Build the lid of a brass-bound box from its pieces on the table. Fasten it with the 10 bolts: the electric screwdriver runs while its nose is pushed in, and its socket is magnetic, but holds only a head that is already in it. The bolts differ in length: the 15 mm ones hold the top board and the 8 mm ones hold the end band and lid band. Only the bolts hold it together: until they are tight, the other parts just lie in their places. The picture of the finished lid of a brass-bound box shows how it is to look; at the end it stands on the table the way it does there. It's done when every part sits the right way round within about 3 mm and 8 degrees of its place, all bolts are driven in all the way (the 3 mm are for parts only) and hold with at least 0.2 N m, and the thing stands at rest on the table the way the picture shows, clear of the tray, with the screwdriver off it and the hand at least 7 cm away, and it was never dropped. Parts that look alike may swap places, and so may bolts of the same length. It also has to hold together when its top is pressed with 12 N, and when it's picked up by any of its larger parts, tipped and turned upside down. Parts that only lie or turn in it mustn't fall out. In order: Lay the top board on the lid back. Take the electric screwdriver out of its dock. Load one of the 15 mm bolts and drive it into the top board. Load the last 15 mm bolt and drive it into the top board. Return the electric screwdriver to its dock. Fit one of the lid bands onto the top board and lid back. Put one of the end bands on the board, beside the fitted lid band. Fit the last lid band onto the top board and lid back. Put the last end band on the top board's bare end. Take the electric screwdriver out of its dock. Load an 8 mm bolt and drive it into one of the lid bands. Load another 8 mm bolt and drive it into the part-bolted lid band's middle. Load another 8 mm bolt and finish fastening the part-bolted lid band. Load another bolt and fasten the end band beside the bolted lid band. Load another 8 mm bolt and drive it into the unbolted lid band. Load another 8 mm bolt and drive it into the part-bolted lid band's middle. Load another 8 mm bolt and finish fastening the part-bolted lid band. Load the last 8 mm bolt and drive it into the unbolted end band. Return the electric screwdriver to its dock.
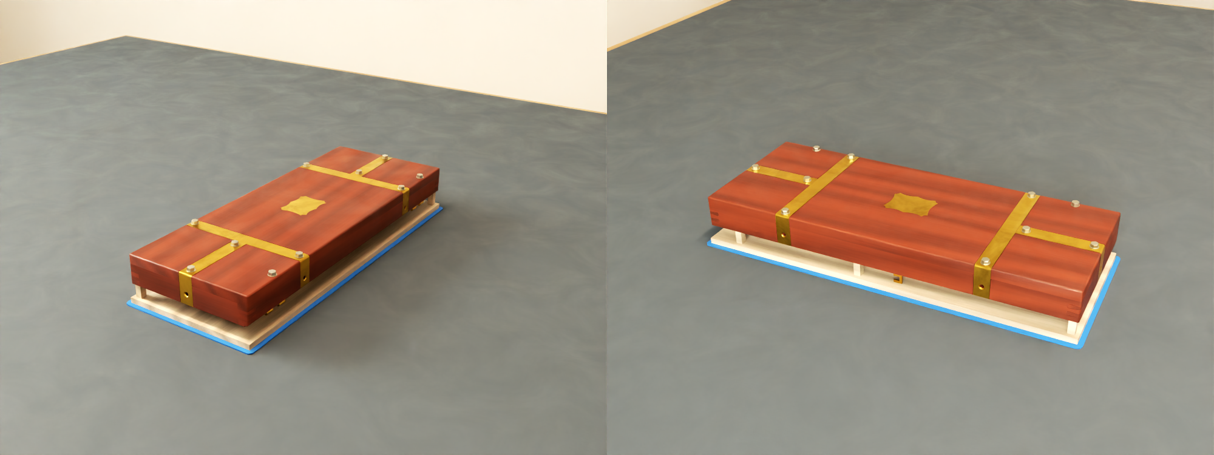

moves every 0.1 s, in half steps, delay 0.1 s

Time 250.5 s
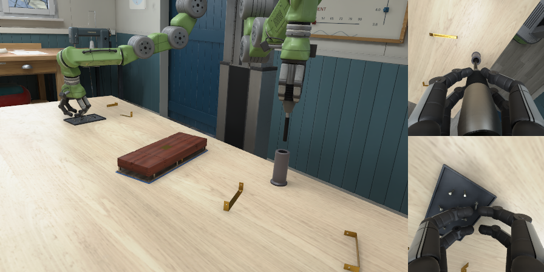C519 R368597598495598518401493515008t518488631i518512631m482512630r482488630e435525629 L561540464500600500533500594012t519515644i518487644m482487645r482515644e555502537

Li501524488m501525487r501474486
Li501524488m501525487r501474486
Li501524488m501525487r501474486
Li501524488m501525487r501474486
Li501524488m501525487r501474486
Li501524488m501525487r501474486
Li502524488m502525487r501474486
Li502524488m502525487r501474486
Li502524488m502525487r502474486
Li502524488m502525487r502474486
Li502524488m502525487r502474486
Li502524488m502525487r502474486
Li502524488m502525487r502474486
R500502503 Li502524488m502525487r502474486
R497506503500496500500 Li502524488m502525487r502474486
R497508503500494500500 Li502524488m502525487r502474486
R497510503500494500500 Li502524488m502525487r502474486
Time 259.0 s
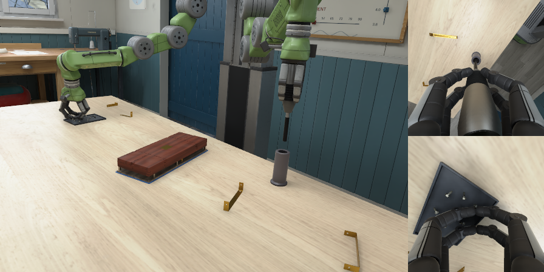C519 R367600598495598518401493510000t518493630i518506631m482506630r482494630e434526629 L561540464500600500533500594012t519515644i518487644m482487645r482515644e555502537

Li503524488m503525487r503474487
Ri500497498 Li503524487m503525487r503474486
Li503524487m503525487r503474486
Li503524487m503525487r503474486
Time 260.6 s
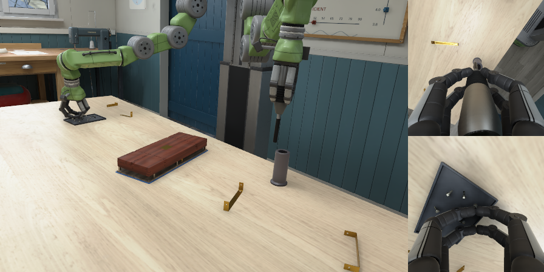C519 R367599598495598518401493510000t518493630i518506631m482506630r482494630e434526629 L554542463496600504536498593012t519515644i518487644m482487645r482515644e553500535

R530462481487486491500e515506507 L416512499512508513500i503524488m503525487r503474486e473498474
R545458470481478486500 L417512505511510515500i503524487m503525487r503474486
R557464462476472482500 L416512512511510515500i503524487m503525487r503474486e472506481
R562474456473468479500 L413510518511508515500i503524488m503525487r503474487
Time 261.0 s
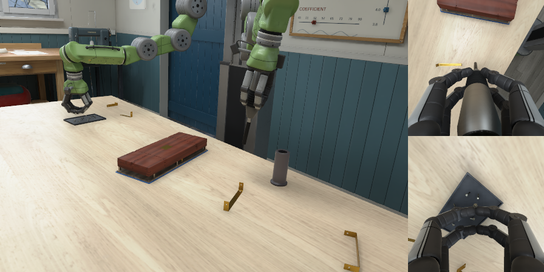C519 R374592593499600508400499500000t518493630i518506631m482506630r482494630e439527631 L535545462487598514543493590012t519515644i518487644m482487645r482515644e548499529

R565488453470468479500 L412512525512508513500i503524488m503525487r503474487
R564496450467466480500 L410516533512510513500i503524488m503525487r503474487e469512497
R563498449466466481500 L411514539511510515500i503524487m503525487r503474486
R564502450466468484500 L414516542514510515500t498485493i503524487m503525487r503474486
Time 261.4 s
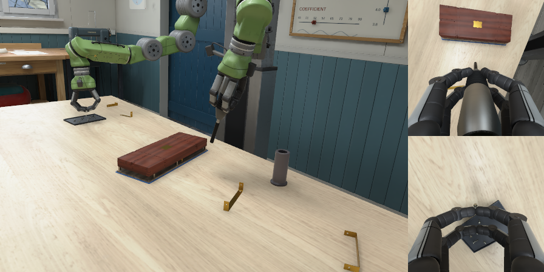C519 R387588582512598488404509475000t518493630i518506631m482506630r482494630e443528633 L516549467479595524550489586012t519515644i518487644m482487645r482515644e541500528

R564504450464470487500 L415512543514510515500i503524488m503525487r503474487e470516501
R564512450462470489500 L421514545511508515500i503524488m503525487r503474487
R562518453464470490500 L423514547511508515500t499485493i503524488m503525487r503474487
R559522456465472491500 L422510544511508515500i503524488m503525487r503474487
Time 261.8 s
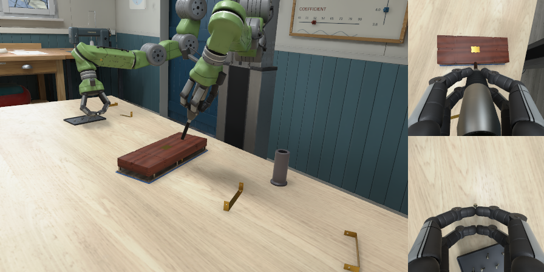C519 R401590570526591469413508451000t518493630i518506631m482506630r482494630e448534635 L497553476471589535557487581012t518515644i518487644m482486645r482515644e535504529

R549526465470478492500 L422514544511508515500i503524488m503525487r503474487
R532518478478486494500 L421514543510506516500i503524488m503525487r503474487
R519510490487492497500 L421512545508506518500i503524488m503525487r503474487e474530506
Re498496499 L421512548508506518500i503524488m503525487r503474487
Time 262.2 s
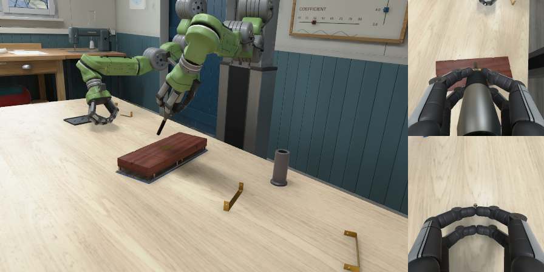C519 R411594562537582456423501437000t518493630i518506631m482506630r482494630e450538636 L479556486464582544563487577012t518515644i518487644m482487645r482515644e529507530

L423514552511506518500i503524488m503525487r503474487
L427514553510506519500i503524488m503525487r503474487
L432520560510506519500i503524488m503525487r503474487
L434516567510508519500i503524488m503525487r503474487e480538523
